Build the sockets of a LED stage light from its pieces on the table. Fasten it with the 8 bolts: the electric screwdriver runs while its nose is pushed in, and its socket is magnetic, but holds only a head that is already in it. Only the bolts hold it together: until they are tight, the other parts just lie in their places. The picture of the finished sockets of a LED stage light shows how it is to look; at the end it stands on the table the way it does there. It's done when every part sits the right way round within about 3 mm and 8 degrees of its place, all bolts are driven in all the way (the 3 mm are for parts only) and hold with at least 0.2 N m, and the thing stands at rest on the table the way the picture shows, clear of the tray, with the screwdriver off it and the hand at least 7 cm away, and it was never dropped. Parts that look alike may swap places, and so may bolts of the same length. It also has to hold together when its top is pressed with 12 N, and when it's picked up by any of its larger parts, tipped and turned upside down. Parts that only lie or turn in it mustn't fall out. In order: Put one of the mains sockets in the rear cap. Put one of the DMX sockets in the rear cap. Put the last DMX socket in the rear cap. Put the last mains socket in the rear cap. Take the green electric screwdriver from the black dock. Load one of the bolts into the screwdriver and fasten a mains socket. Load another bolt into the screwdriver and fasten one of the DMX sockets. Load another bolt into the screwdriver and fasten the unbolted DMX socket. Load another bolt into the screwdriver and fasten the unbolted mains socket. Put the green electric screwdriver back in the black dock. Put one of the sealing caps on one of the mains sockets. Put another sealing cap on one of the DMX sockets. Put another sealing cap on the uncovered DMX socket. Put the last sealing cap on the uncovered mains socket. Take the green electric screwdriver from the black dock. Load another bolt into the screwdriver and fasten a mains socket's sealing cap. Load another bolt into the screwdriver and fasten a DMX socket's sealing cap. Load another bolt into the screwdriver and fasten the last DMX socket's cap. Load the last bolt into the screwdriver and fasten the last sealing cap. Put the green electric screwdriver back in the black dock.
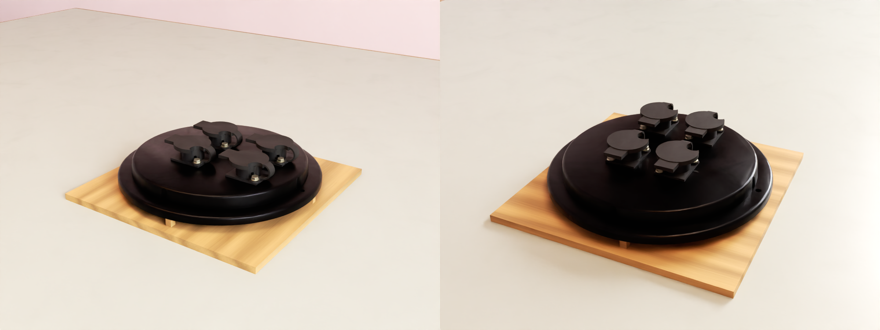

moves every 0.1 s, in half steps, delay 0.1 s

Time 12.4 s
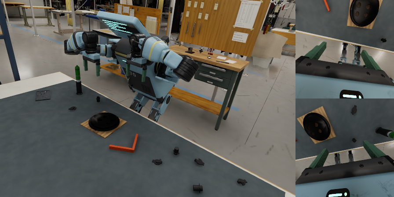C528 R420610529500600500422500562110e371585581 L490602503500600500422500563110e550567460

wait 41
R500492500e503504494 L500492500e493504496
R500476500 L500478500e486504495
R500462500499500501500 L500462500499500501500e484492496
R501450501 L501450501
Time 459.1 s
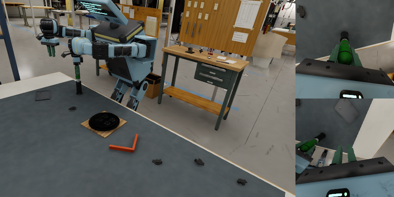C528 R332607587501600500401501515016e316575660 L379634580501600500463500593033e434573527

L499508499
L500498500500500500500
hold
hold
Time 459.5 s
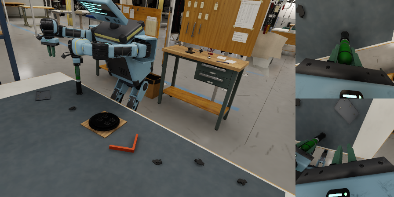C528 R332607587501600500401501515016e316575660 L379635580501600500463500593033e434573527

hold
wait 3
L499500501501500501529
hold
L500500500
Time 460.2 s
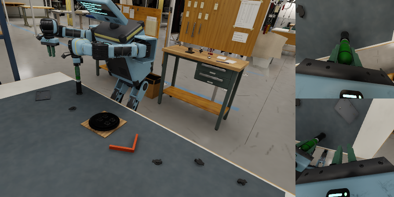C528 R332607587501600500401501515016e316575660 L379635580501600501463500593045e434573527

hold
L499498499
L499490499
L500482497
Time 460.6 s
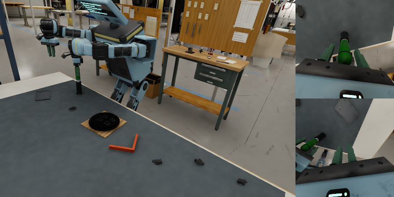C528 R332607587501600500401501515016e316575660 L378634580500600501463499593062e435573527

L501470499
L500456500
L499442504
L499436504
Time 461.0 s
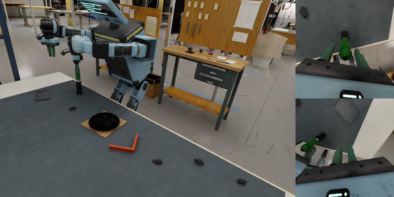C528 R332607587501600500401501515016e316575660 L378626580500600501463499593062e435568527

L500436500
L501440499
L501448499e503466506
L501458501
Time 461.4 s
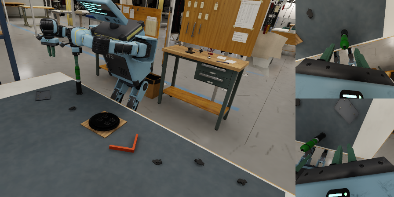C528 R332607587501600500401501515016e316575660 L378612580500600501463499593062e436561528

L500472500
L500484500
hold
hold
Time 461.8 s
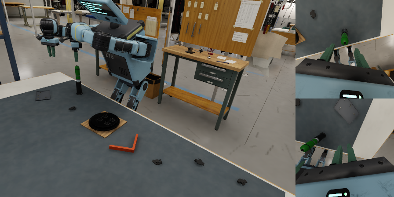C528 R332607587501600500401501515016e316575660 L379607580500600501463500593062e436559529

hold
hold
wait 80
L501500499500500500482
L501500493
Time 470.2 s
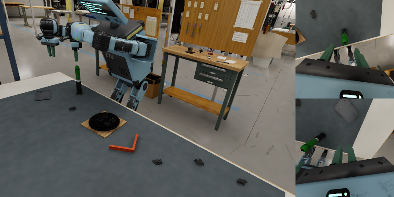C528 R332607587501600500401501515016e316575660 L379607580500600501463500593053e436559529

L502500483500502500500
L504498466500506500500
L506496449500510500500
L508494432500512500500
